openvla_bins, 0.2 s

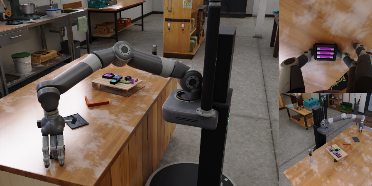R -370 254 1267, 2 92 39, 14 39 -91, 68, tips 0 -48 176, 30 95 176, 0 43 178, -30 94 176. Base. Camera 751, -2 -92 -39

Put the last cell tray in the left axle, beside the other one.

128 117 129 128 131 129 88 128 128 128 128 128 128 128 128 128 128 128 128 128 128 128
